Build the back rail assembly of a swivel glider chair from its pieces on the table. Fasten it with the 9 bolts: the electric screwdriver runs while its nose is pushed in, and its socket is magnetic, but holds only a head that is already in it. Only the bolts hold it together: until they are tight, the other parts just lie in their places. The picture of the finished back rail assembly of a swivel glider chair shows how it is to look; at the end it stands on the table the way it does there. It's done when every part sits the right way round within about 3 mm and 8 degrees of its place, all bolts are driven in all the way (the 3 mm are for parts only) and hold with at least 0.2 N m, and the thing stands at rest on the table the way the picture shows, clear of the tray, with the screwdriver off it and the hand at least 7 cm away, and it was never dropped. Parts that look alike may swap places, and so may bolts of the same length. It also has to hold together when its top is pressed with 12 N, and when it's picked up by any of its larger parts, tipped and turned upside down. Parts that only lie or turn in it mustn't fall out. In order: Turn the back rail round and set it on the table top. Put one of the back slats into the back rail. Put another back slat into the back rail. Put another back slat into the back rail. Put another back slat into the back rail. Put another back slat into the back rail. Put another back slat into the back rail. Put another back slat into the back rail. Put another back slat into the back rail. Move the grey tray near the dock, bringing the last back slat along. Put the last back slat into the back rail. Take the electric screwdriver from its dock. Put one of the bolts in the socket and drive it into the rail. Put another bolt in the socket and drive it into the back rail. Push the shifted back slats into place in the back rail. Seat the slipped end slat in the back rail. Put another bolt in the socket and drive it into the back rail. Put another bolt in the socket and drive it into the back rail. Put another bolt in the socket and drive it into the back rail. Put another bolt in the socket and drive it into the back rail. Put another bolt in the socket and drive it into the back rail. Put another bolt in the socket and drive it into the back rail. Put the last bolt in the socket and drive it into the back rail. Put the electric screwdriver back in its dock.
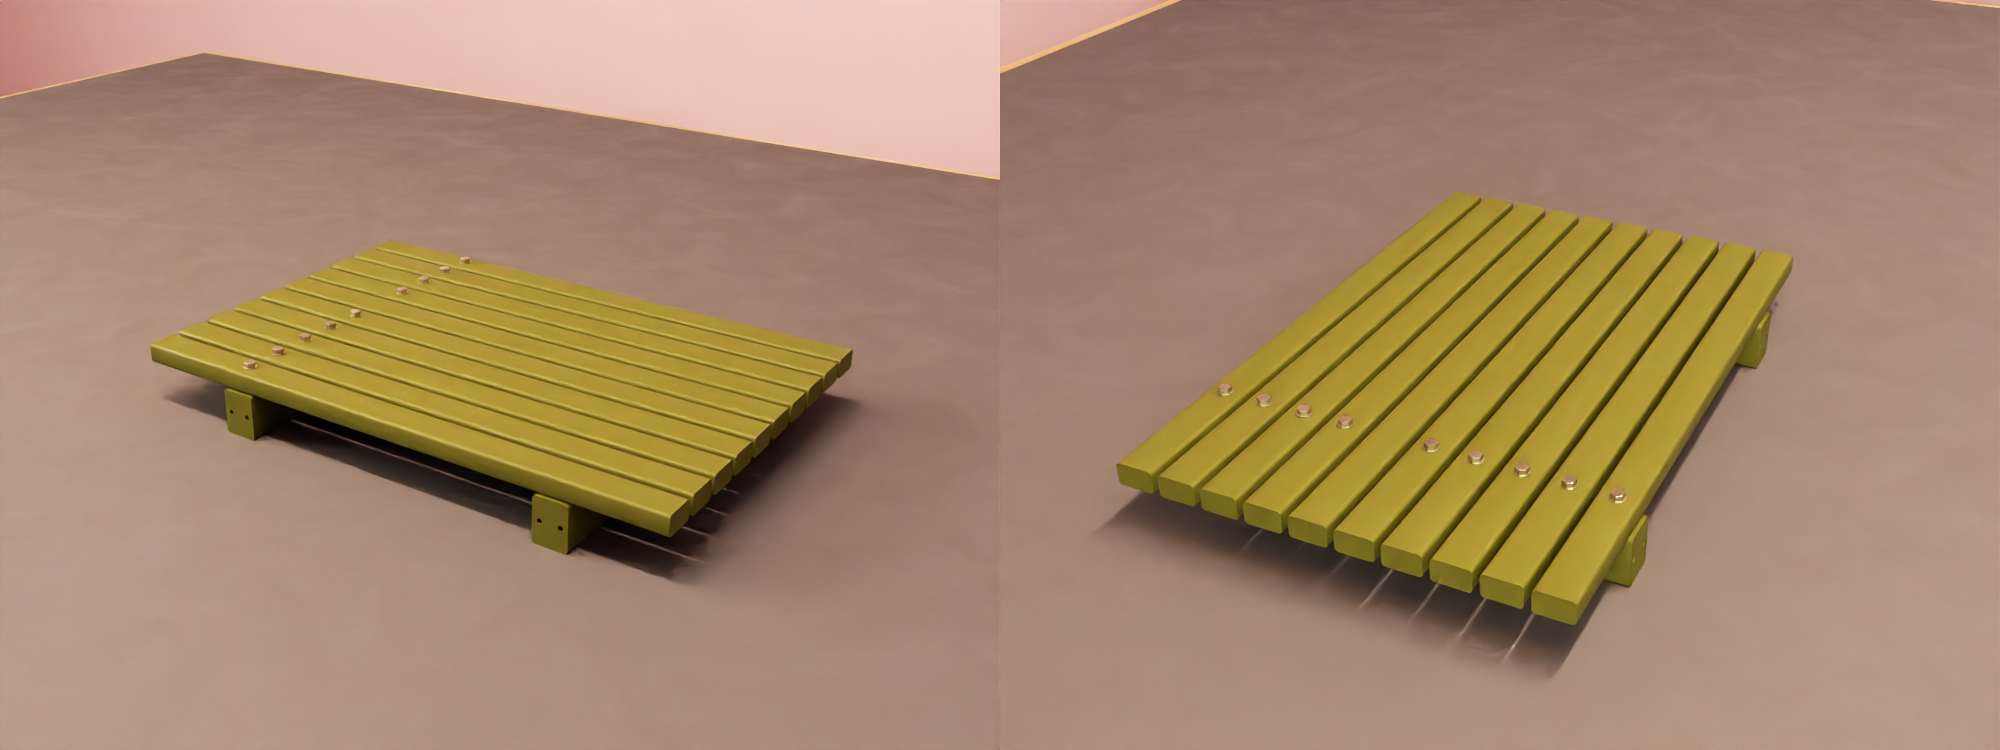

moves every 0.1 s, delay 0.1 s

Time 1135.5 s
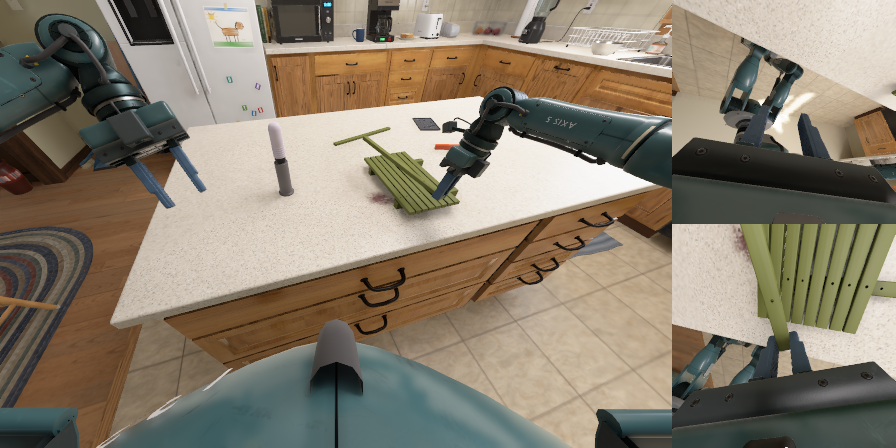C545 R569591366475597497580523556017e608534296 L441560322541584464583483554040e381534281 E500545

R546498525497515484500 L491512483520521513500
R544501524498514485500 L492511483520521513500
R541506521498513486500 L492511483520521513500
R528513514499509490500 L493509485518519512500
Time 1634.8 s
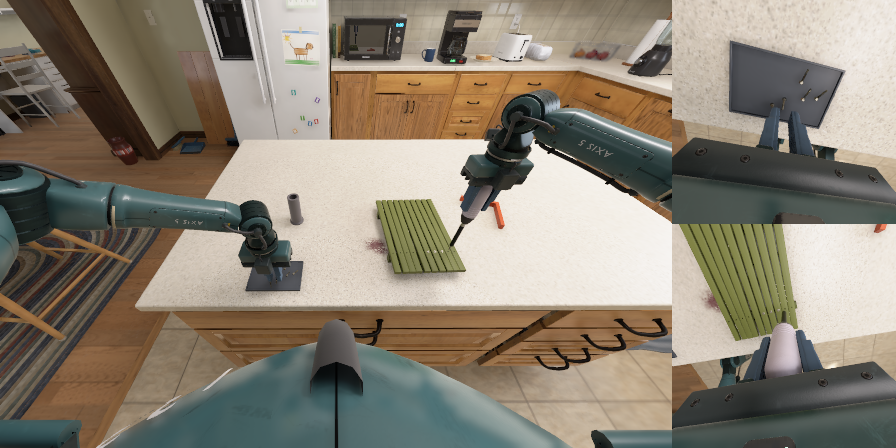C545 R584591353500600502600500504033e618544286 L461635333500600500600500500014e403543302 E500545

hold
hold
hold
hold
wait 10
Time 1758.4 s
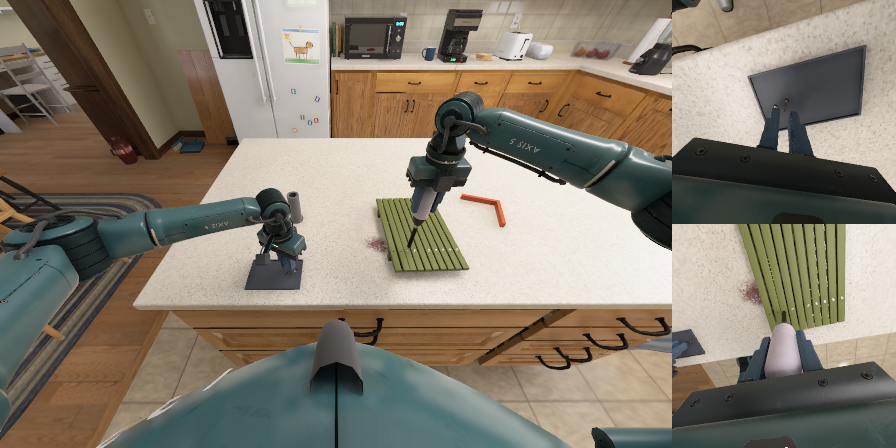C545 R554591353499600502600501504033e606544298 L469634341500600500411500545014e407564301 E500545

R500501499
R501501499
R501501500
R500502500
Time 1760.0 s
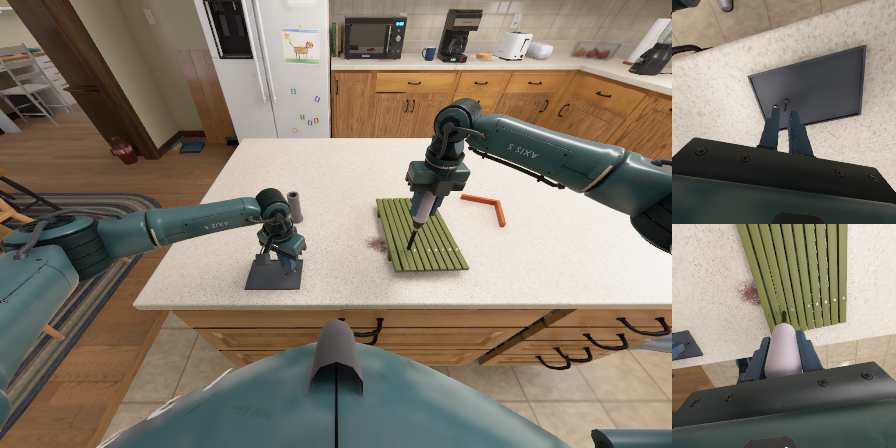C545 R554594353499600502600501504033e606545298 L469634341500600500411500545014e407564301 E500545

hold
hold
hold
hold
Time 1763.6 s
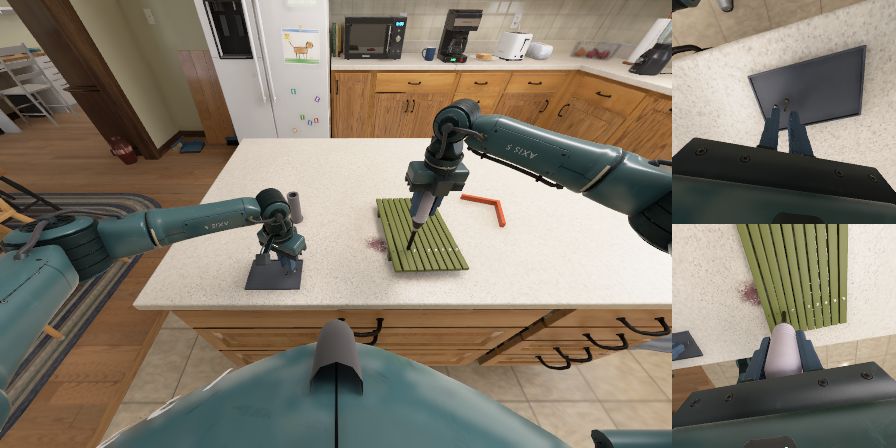C545 R554595353499600502600501504033e606545298 L469634341500600500411500545014e407564301 E500545

R500508500
R500508500
L500501500
hold
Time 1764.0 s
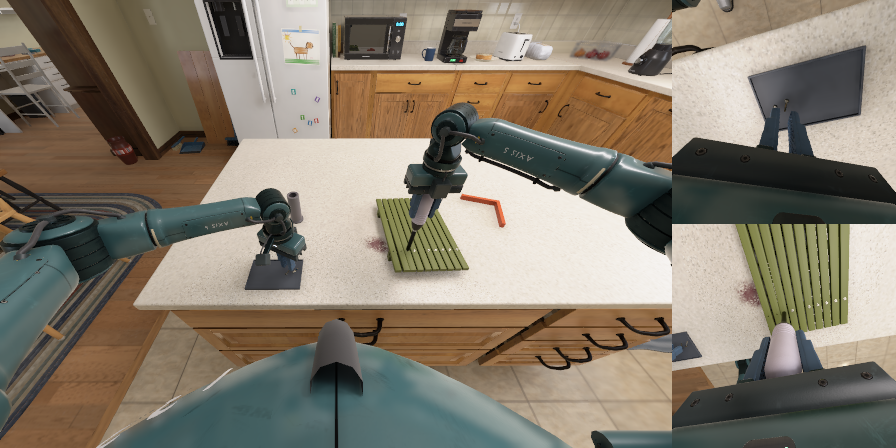C545 R554596353500600502600500504033e606546298 L469634342500600501411500545014e407564301 E500545

hold
hold
R500506500
hold
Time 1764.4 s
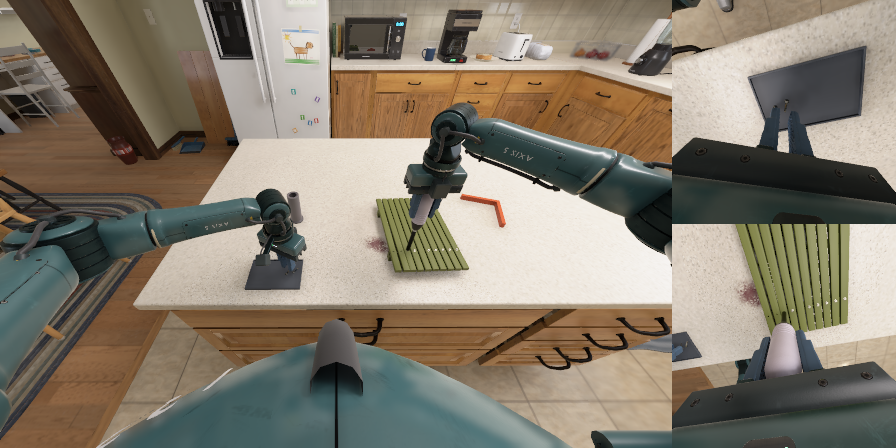C545 R554596353500600502600500504033e606546298 L469634341500600501411500545014e407564301 E500545

hold
hold
hold
R500506500
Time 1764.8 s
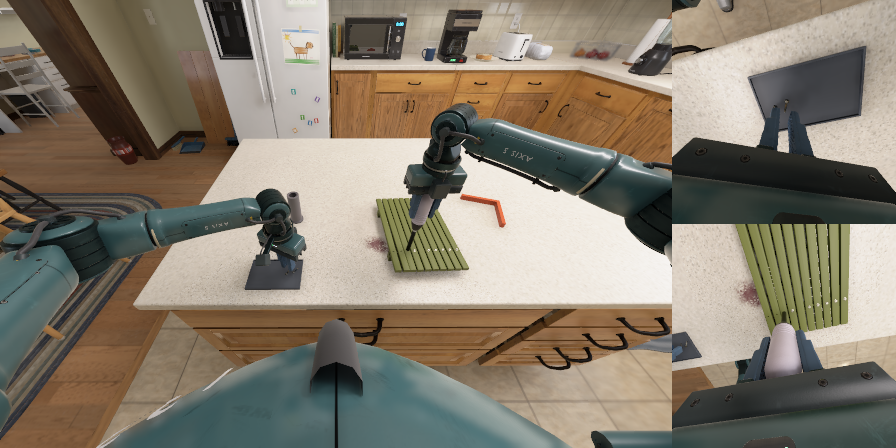C545 R554596353500600502600500504033e606546298 L469634341500600501411500545014e407564301 E500545

hold
hold
hold
hold
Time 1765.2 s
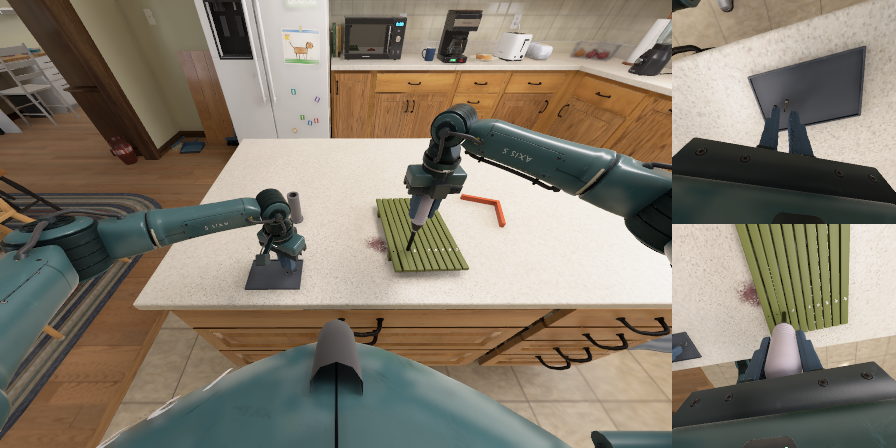C545 R554596353500600502600500504033e606546298 L469634341500600501411500545014e407564301 E500545

hold
Re500513499
Le500497502
R500506500
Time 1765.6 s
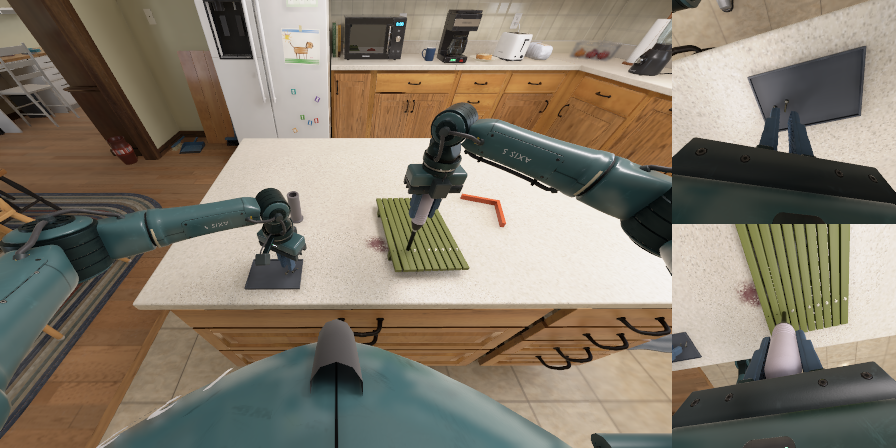C545 R554595353500600502600500503033e606547298 L469633341500600500411500545014e407563301 E500545

hold
hold
R500506500
hold
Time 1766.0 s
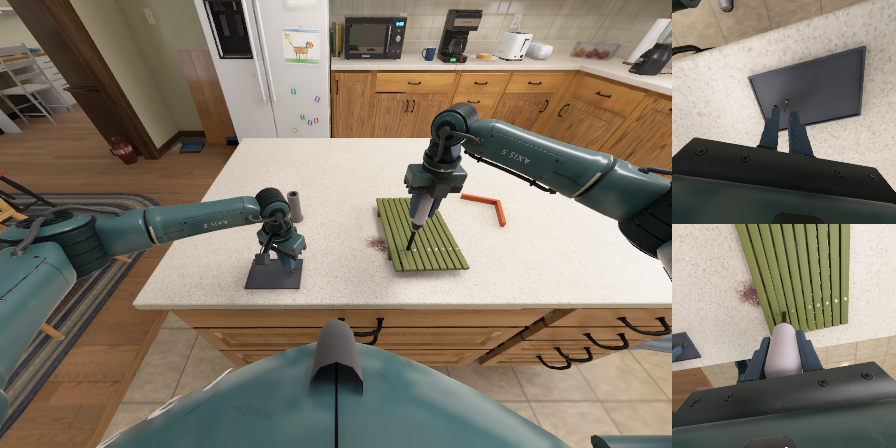C545 R554596353500600502600500504033e606548298 L469633341500600501411500545014e407562301 E500545

hold
hold
R500506500
hold
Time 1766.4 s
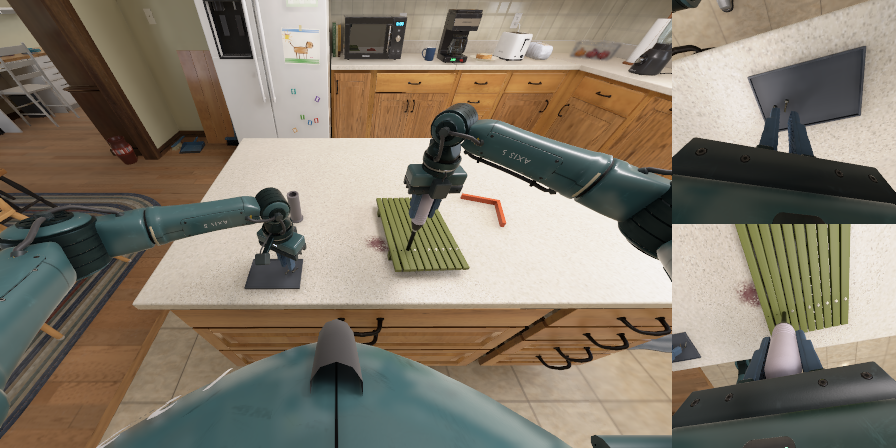C545 R554596353500600502600500504033e606548298 L469633341500600501411500545014e407562301 E500545

hold
hold
R500506500 L500500500500500500487
L498502498
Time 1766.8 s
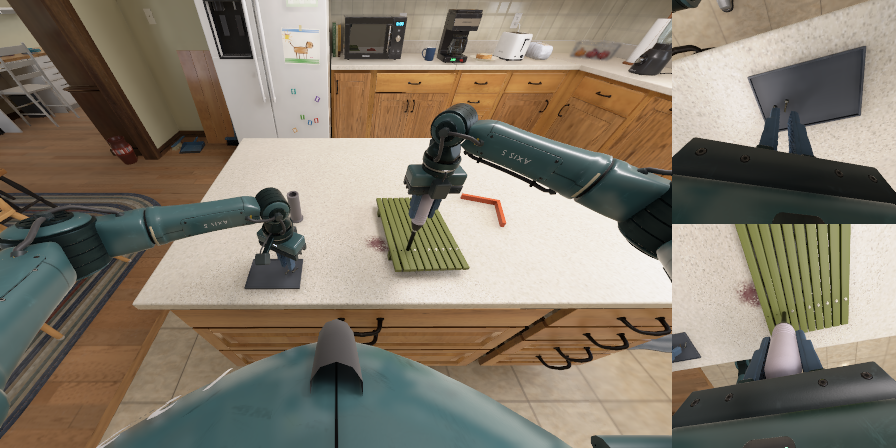C545 R554596353500600502600500504033e606548298 L469633341500600501411500545008e407562301 E500545

L497504495
L496506493
L496506492
R500506500 L497507495
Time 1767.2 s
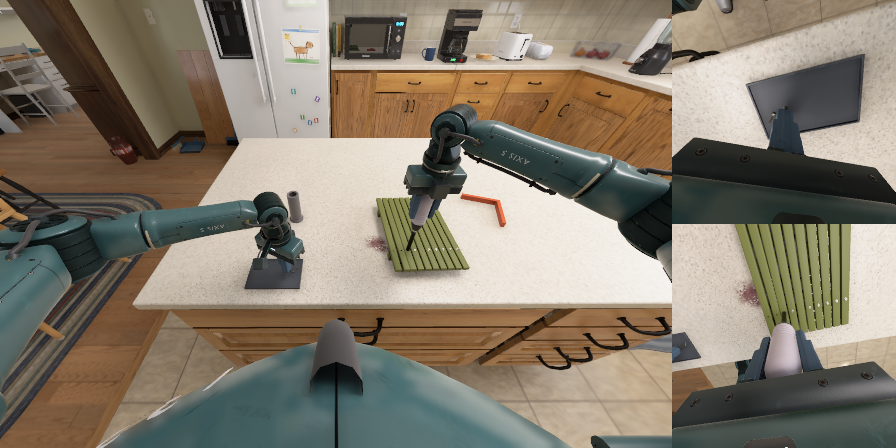C545 R554596353500600502600500504033e606548298 L467635339500600501411500545000e405563300 E500545

L499508498
hold
L500502500
R500506500 L499502498
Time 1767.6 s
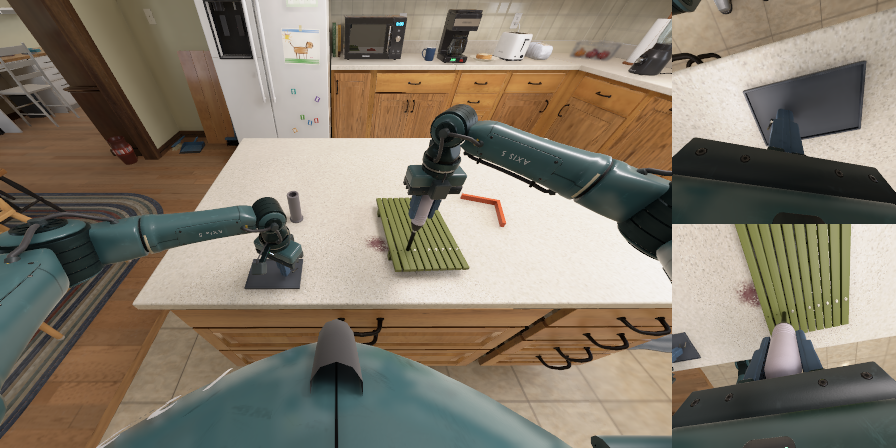C545 R554596353500600502600500504033e606548298 L467637338500600501411500545000e405564299 E500545

L498502496
L497502495
R500506500 L497502494
L497502494
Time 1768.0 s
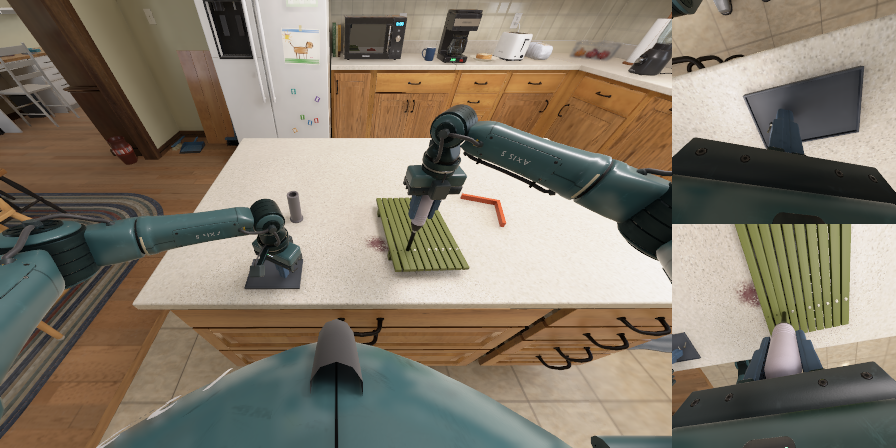C545 R554597353500600502600500504033e606548298 L466637336501600501411500545000e403564298 E500545

L498502494
L498502495
R500506500 L497502494
L497501496
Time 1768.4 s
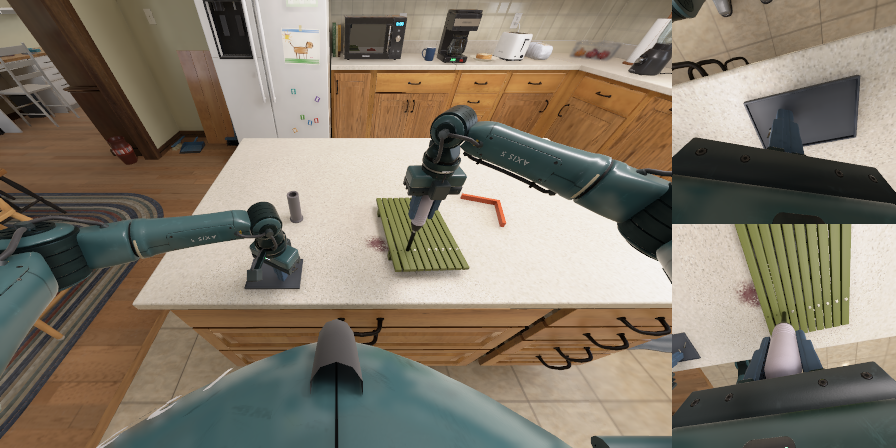C545 R554597353500600502600500504033e606548298 L465637334501600501411500545000e401564297 E500545

L499499498
L500496500
L501493501500500500514
L502493505500497500500
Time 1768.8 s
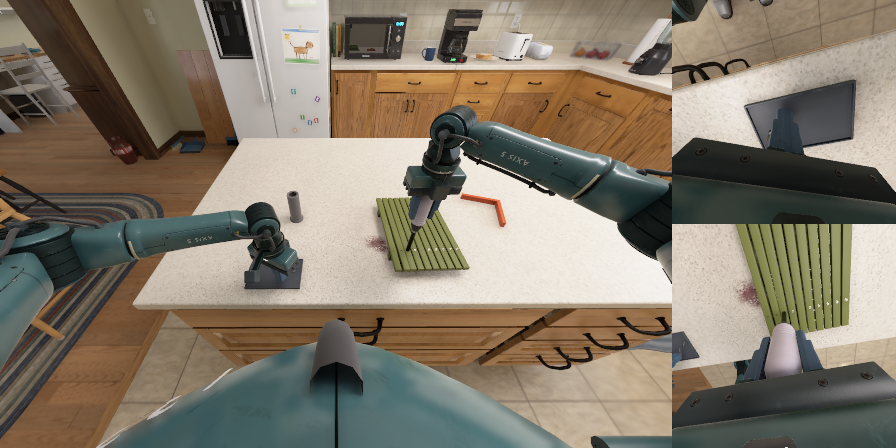C545 R554597353500600502600500504033e606548298 L465636333500600501411500545000e401563297 E500545

R500506500 L503494510500494500500
L504494512499493500500
L504495511499494501500
L503497507500496501500
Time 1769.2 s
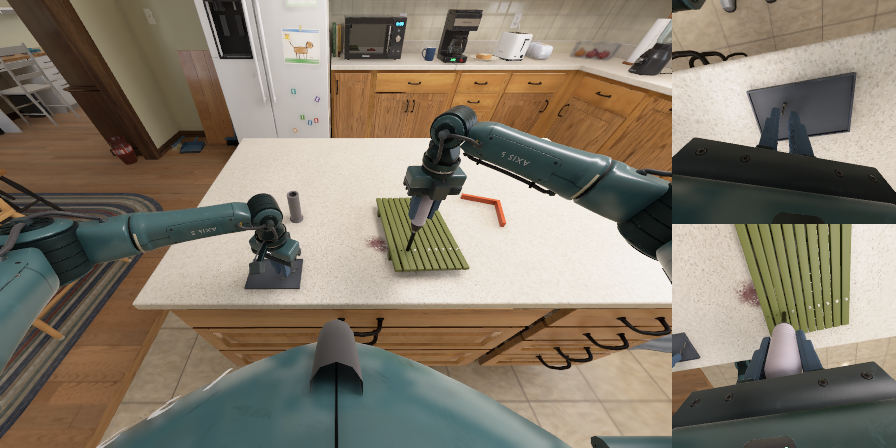C545 R554597353500600502600500504033e606548298 L466633337500600500407500537014e404562299 E500545

L501499503500498500500
hold
L500501501
hold
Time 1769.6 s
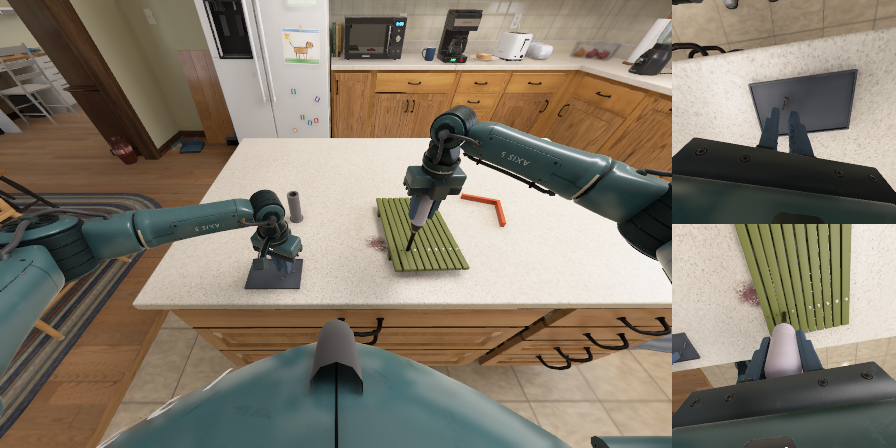C545 R554597353500600502600500504033e606548298 L466632338500600500406500535014e404562299 E500545

hold
hold
hold
hold
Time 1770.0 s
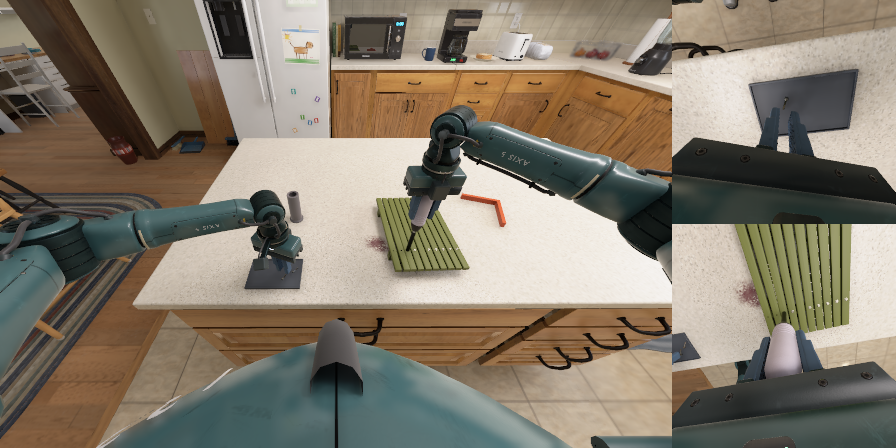C545 R554597353500600502600500504033e606548298 L467632338500600500406500535014e404562299 E500545

hold
hold
hold
hold
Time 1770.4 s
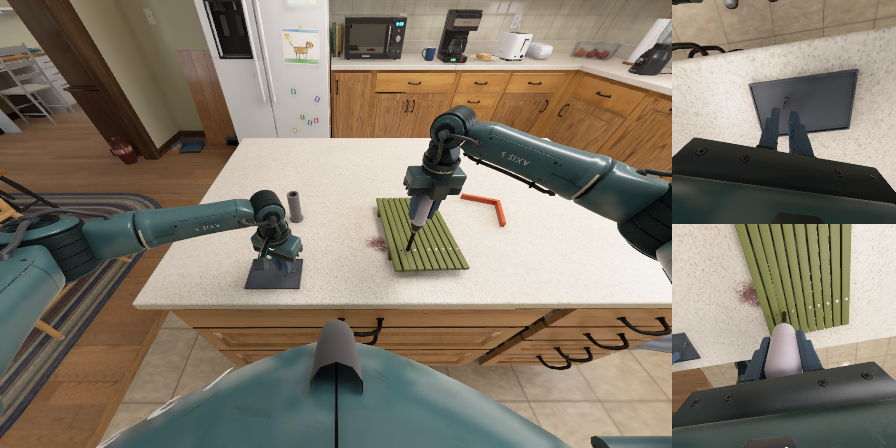C545 R554597353500600502600500504033e606548298 L467632338500600500406500535014e404562299 E500545

hold
hold
hold
hold
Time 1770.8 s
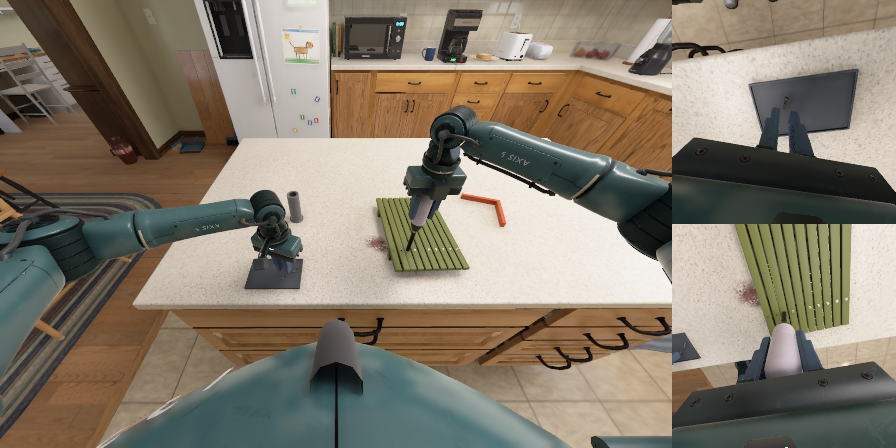C545 R554597353500600502600500504033e606548298 L467632338500600500406500535014e404562299 E500545

hold
hold
hold
hold
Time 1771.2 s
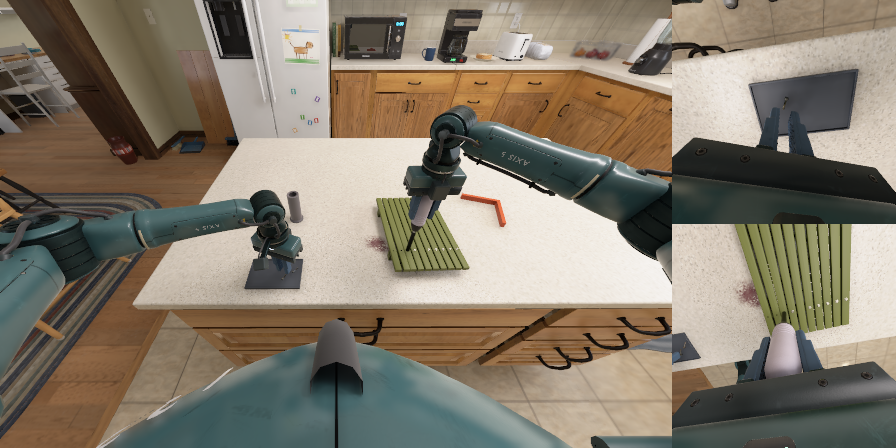C545 R554597353500600502600500504033e606548298 L467632338500600500406500535014e404562299 E500545

hold
hold
hold
hold
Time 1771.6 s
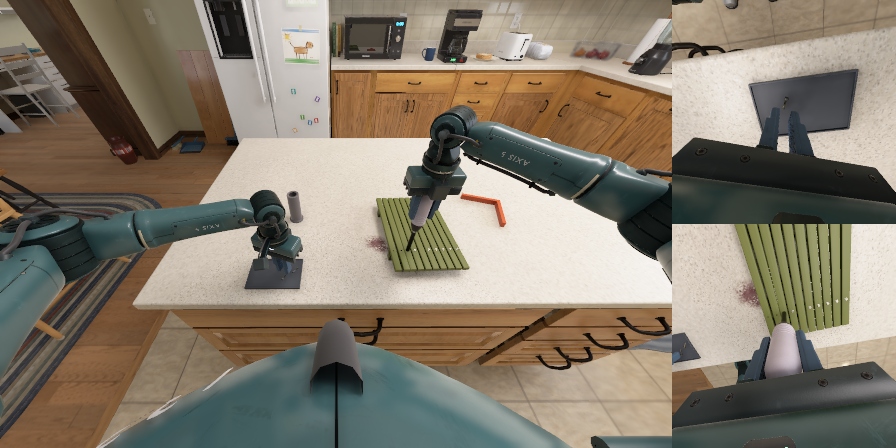C545 R554597353500600502600500504033e606548298 L467632338500600500406500535014e404562299 E500545

hold
hold
hold
hold
